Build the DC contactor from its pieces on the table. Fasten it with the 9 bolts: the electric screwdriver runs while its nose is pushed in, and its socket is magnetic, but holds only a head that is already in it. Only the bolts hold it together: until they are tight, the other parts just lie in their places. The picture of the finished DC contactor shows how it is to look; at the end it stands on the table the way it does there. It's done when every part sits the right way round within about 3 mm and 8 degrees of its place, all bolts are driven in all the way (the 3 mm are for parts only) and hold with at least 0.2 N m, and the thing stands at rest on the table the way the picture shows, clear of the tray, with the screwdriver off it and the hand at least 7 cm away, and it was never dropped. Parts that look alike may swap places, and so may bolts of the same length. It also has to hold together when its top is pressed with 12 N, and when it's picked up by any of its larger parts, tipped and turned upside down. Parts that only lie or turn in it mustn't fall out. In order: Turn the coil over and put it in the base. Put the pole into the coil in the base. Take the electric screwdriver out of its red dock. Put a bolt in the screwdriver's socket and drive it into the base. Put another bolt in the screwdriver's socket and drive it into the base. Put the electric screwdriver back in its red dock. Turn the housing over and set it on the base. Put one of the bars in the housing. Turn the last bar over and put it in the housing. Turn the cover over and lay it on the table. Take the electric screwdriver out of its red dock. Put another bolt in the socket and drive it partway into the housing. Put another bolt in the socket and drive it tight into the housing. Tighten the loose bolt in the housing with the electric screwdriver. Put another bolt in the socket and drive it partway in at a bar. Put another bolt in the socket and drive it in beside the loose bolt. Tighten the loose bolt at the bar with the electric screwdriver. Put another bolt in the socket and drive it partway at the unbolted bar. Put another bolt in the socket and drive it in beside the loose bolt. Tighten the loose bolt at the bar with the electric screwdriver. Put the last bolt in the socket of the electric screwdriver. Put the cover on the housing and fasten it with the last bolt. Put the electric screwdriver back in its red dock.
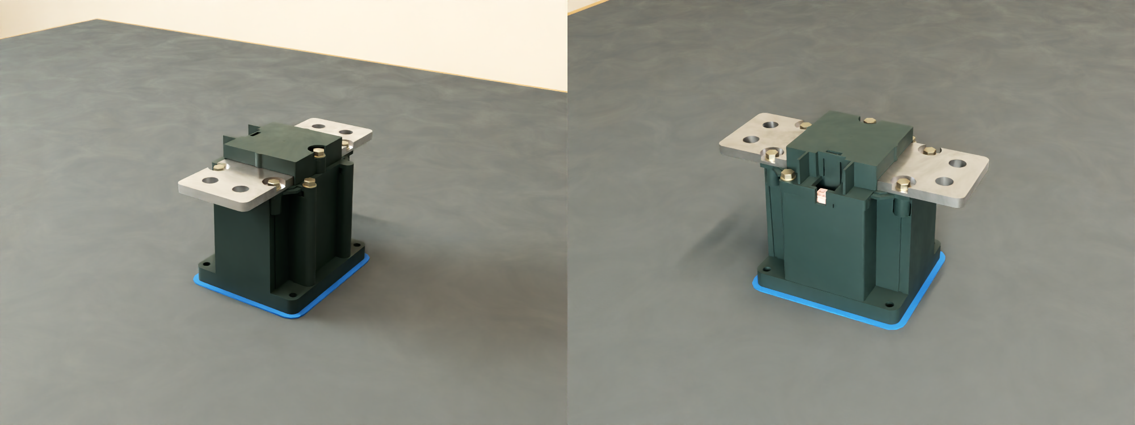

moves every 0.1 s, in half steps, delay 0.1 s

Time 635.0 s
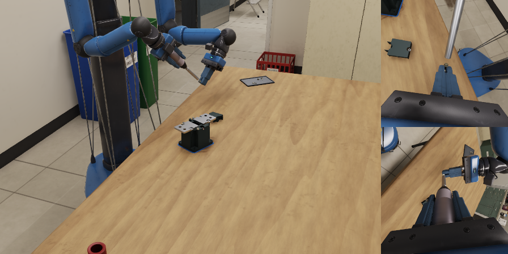C528 R486631639559571538555430545035e387617656 L508662658450576459437500577003e469617725

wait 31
R501502504
R504508507
R504508507
R504506507 L501498502
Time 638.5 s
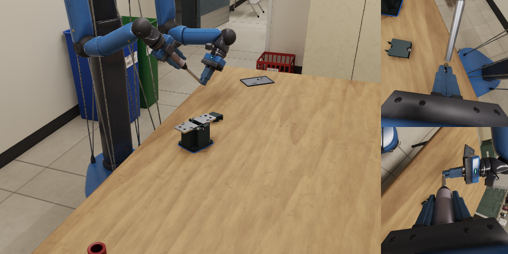C528 R487632640559571538555430545035e387617656 L508662658450576459437501577003e469617725

R504506507
R504506505 L500498500
R506506505
R508508506
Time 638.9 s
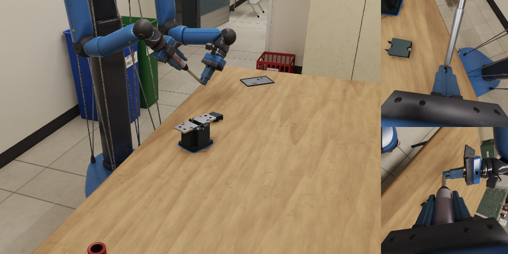C528 R488634641559571538555430545035e387617656 L508662659451577459436500577003e469617725

R509508508
R507508508
R506506505
R505504503
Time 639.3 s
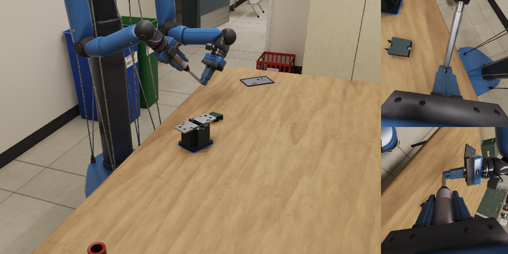C528 R489635642559571538556430545035e387617656 L508662659451577459436500577003e469617725

hold
R503502503
R502502506
R500502506 L495498497
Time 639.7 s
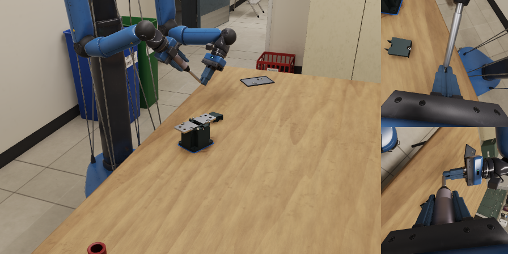C528 R489635642559571538556430545035e387617656 L508662659451577459437500577004e470617725

R499502504 L495496497
R501502502 L497494497
hold
R503502503
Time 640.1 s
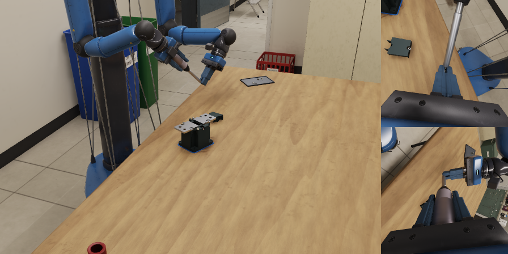C528 R489635642560571538555430545035e387617656 L508662659451577459437500577004e469617725

R501500502
R498496501
R498496499
hold
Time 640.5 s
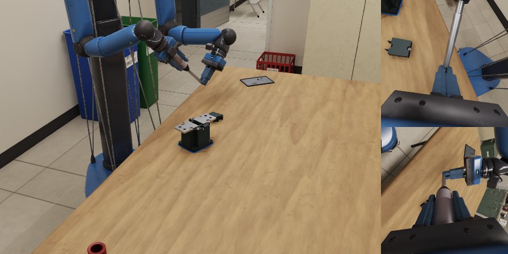C528 R489634641559571538555430545035e387617656 L508662658451577459436500577003e469617725

hold
R501500502
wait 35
L498498499500500500519
hold
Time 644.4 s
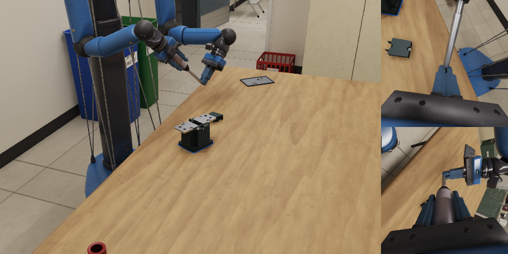C528 R489634641559571538555430545035e387617656 L508662658451577459436500577003e469617725

hold
hold
hold
hold
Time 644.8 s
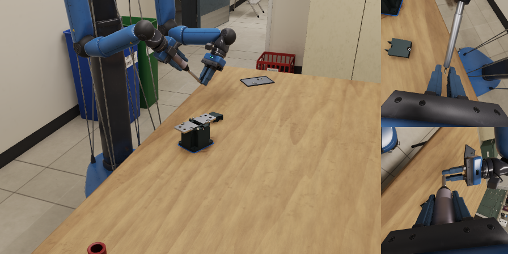C528 R489635641559571538555430545035e387617656 L508661658451577459437500577022e469617725

hold
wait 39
R497494497 L503494503
R493488492 L511490509498502499500
R493482477496498501500 L522490518496506493500
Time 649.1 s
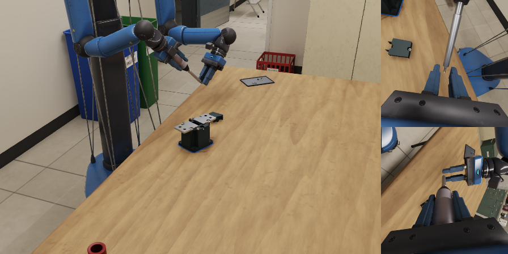C528 R488634640559571538555430545035e387617656 L509660659451577459437501578022e470617725

R496478461492498502500 L534492527493512485497
R501476443487498506500 L550496539489522476500
R505472427483496507500 L561502550486532469500
R510470415480494508500 L571512555486540460500
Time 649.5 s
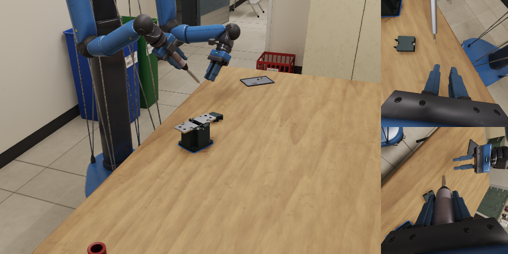C528 R488629631556576534557435551035e392617653 L518659666456580459448515584019e471617725

R513472406476496511500 L577520560485546457497
R515472399474496512500 L579524566487550456500
R516472397474494512500 L577524568490552455497
R514476397477494515500 L577524566495556456500
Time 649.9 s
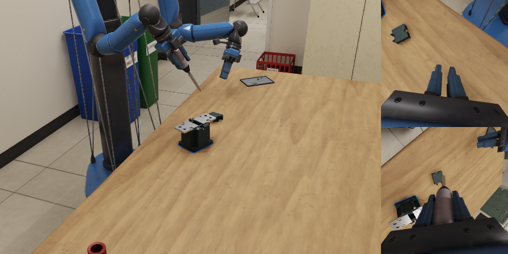C528 R491623606547586520559453565035e408611638 L537665682472589463495537593013e477616724

R514482397479494519500 L577522566498558459497
R514488397479494521500 L577520568501560462500
R514494397482494524500 L580520570503562463500
R514498395483494526500 L579520568506562467500
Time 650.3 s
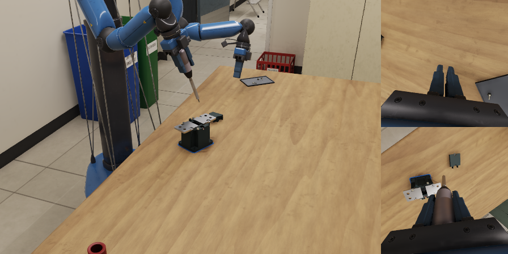C528 R494620586534594510562470573035e418604628 L552669695483594472541533585010e482616724

R514500395481494527500 L577520568508564470500
R513504406483494526500 L577518568511566474500
R511508421486496523500 L575518567513566475500
R508510439490496516500 L572516566514564479500
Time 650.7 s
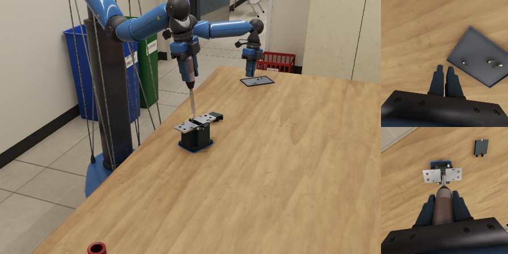C528 R497622563511599499562493578035e433588614 L571674711494599485585513551010e496612725

R504510459493498511500 L570514564516562483500
R502508479495498506500 L559514555515556487500
R500506494 L545514543512546490500
R498504499498500501500 L530510530508532493500
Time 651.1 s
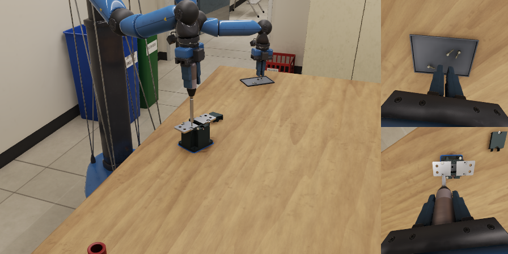C528 R498624557506600496561499579035e435583611 L584677723500600497599501512010e505608726

R498500501 L519504519505520496500
L509502510
L503500503502502499500
hold
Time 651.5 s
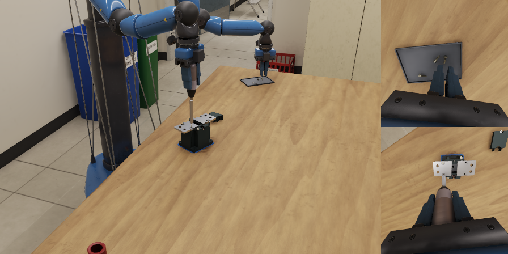C528 R498624557506600496561500579035e435583611 L587678726501600499600499503010e508607727

hold
hold
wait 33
R498498501
R498502501
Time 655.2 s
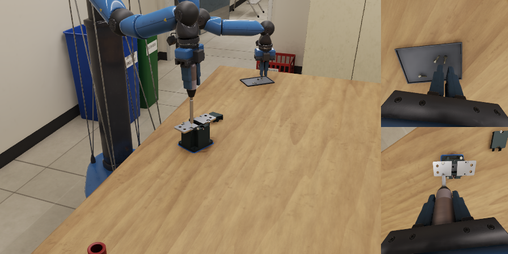C528 R498624557506600496561500579035e435584611 L587678726501600500600499502010e508607727

R496506499
R496508499
R498506501
R498506501
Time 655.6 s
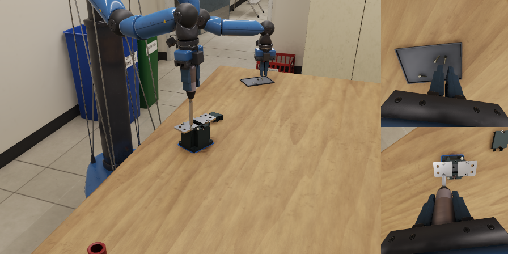C528 R497626556506600496561500579035e435584612 L587678726501600500600499502010e508607727

R498506501
R500506500
R500504500
R501502502
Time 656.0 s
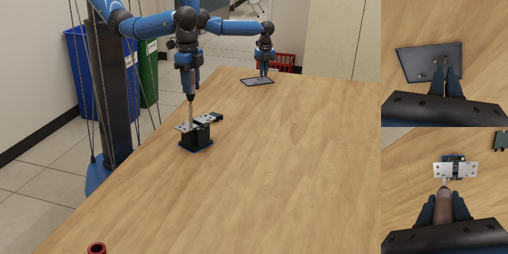C528 R497628556506600496561500579035e435584612 L587678726501600500600499502010e508607727

R499504502
R498504501
R498506501
R500498500
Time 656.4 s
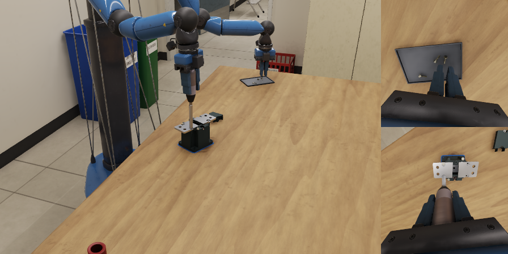C528 R497629557506600496561500579035e434585612 L587678726501600500600499502010e508607727

hold
hold
hold
hold
